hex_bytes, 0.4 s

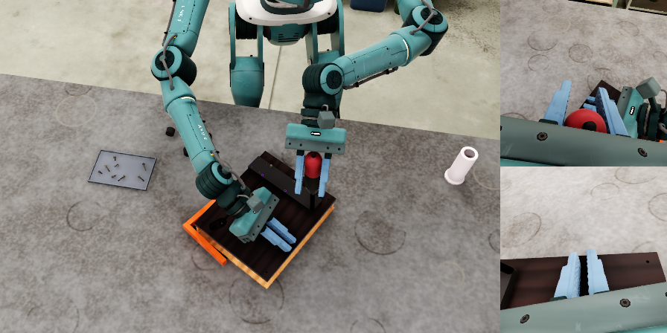R 84 1005 451, 74 52 -43, -50 -1 -87, 11. L 119 843 490, -10 60 -79, -98 9 20, 33. Base. Camera 1830, 0 84 54, 100 0 0

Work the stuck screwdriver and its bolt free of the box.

800800800800800800E668037FF800800800800E7E800800800
